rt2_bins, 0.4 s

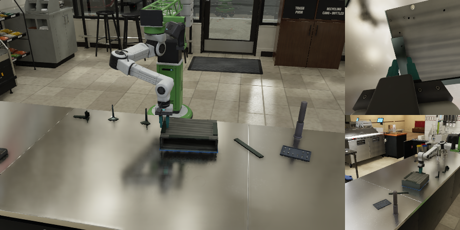R 822 178 93, -1 0 -100, -13 99 0, 25. Base. Camera 2366 574 965, -87 -20 -45, -22 98 -1

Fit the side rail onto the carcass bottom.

0 127 128 124 128 128 128 254 128 128 128
